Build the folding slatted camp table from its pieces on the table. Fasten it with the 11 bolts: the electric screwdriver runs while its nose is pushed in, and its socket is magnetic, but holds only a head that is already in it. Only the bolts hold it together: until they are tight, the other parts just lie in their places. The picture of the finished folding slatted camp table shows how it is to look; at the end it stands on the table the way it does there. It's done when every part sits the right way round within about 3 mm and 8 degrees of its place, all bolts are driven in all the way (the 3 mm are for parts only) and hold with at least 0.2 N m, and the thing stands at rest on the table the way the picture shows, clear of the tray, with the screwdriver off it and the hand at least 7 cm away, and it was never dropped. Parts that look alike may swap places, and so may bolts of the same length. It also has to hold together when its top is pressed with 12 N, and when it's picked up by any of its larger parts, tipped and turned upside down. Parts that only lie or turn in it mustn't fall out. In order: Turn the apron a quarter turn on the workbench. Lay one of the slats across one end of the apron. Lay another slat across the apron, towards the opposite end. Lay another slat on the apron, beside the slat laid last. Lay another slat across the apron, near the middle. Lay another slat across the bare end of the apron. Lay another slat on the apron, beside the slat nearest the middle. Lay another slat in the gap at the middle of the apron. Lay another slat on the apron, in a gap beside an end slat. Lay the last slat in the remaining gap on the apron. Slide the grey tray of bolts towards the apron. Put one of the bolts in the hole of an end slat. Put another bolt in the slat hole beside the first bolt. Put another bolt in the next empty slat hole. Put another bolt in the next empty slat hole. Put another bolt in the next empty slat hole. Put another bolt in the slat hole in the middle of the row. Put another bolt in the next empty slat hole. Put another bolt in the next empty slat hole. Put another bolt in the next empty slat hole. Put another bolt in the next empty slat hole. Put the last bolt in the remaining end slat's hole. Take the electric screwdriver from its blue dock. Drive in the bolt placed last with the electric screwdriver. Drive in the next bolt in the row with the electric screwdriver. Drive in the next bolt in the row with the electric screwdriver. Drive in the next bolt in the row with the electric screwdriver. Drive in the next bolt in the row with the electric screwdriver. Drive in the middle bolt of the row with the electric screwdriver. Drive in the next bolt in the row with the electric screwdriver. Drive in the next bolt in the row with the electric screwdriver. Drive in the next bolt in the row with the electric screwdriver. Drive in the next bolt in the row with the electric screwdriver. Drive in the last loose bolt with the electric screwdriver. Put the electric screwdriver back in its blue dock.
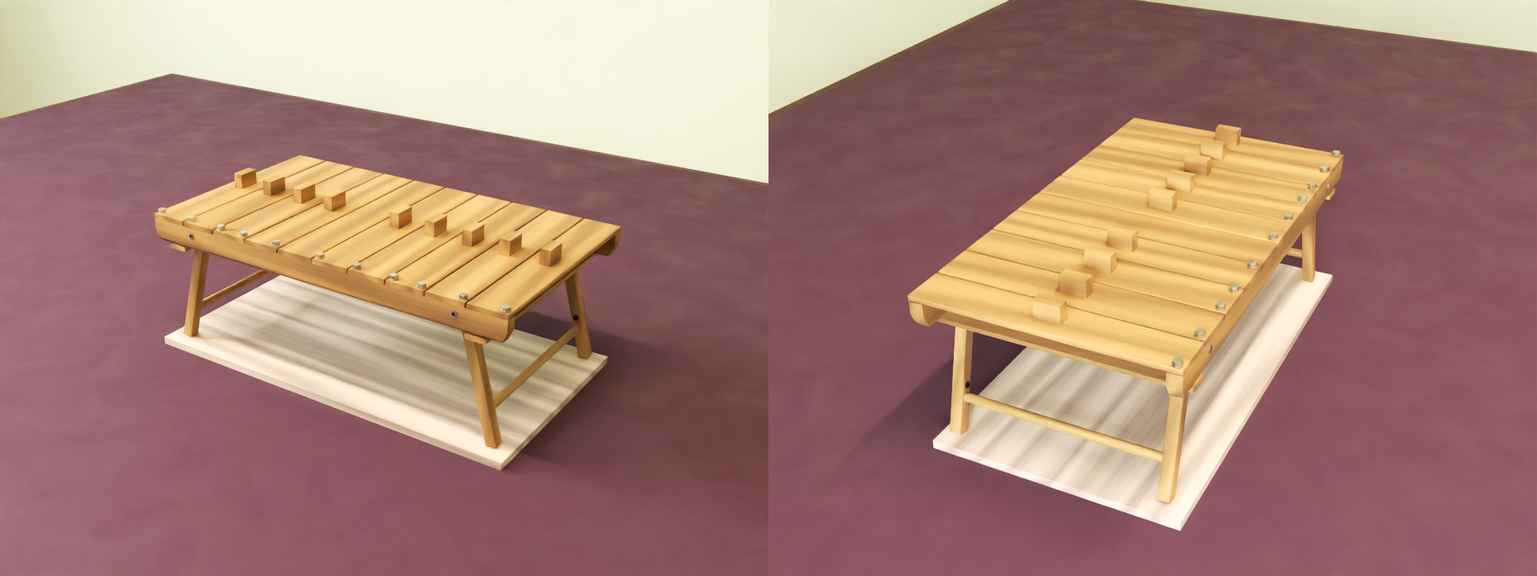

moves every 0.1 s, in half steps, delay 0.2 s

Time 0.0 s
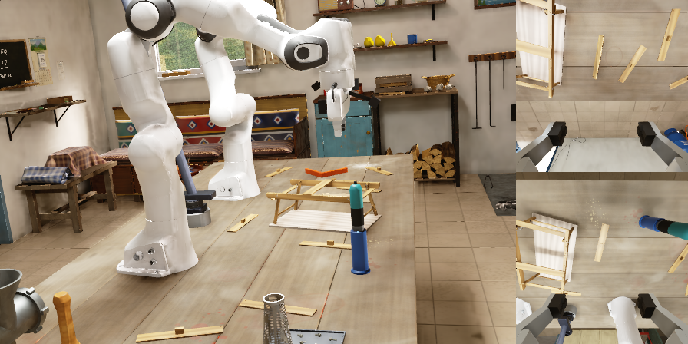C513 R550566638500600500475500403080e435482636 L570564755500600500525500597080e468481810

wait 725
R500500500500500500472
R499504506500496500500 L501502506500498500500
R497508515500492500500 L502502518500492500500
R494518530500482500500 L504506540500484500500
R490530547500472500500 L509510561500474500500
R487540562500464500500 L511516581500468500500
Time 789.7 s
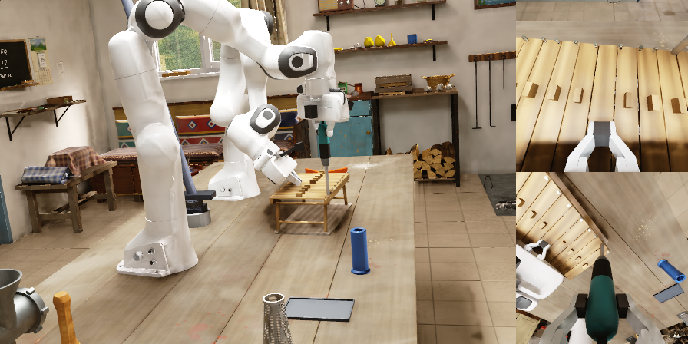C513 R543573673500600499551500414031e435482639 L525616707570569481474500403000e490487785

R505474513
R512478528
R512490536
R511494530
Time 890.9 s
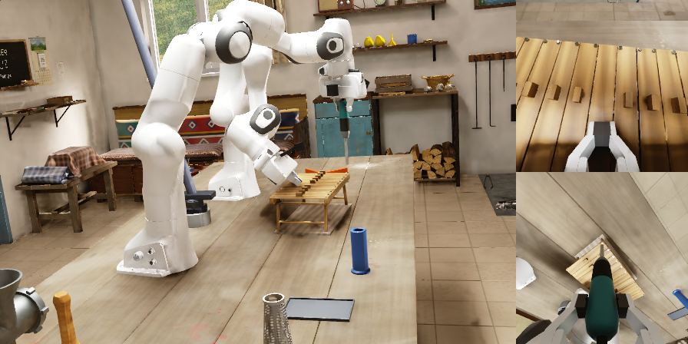C513 R567565737502600501551500414031e473500661 L525616707570569481474500403000e490487785

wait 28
R500494498 L499504504
R499486494 L501494504
R498482482 L506474507501498504500
R496486462 L514452517499496506500
R493494438 L528446537499494513500
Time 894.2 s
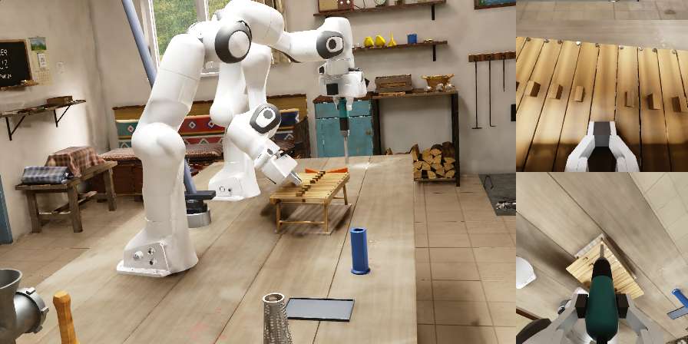C513 R567563736502600501551500414031e473500660 L525615708570569481474500403000e489487786

R492498416 L544456560496492521500
R491498402 L555466574495488526500
R490498396 L560470579496486528500
R488500398 L560470577498486527500
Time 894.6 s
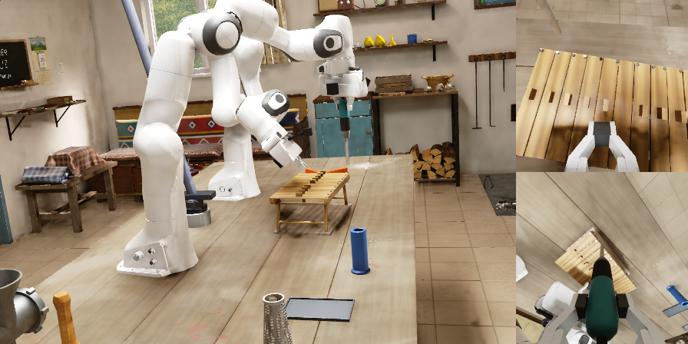C513 R566562722502600502551500414031e468494655 L531605717562576484479496402000e474483794

R489500402 L557472576498486527500e488496548
R490500404 L557472574497484525500
R489500400 L560472577499484525500
R488500396 L560470579499484525500
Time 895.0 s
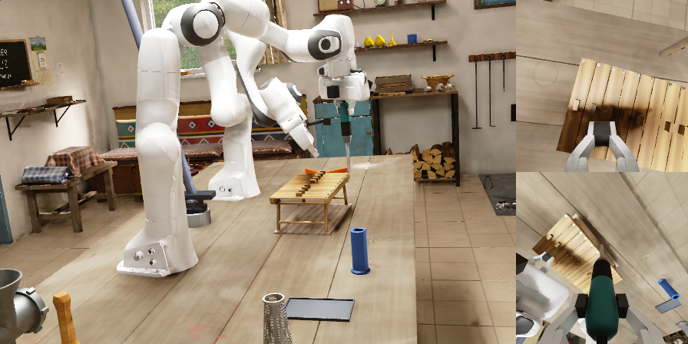C513 R563563701502600502551500414031e458488647 L543599734547587487490491401000e467482802

R488500396 L558470582502482526500
R488500396 L558468582502482526500
R488498398 L558468582502482526500
R488498398 L558470582504482526500
